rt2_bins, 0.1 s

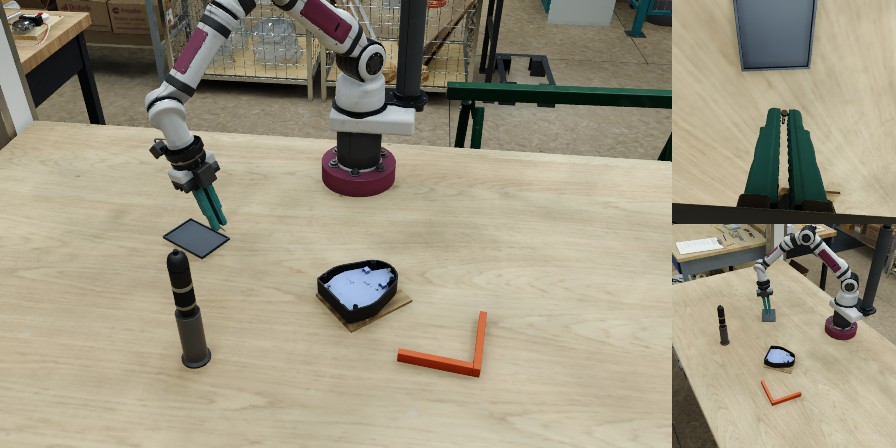R 314 -236 79, -4 25 -97, -83 53 17, 6. Camera 1242 121 795, -79 -11 -60, -14 99 0

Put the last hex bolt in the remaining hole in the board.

0 133 138 130 122 135 139 255
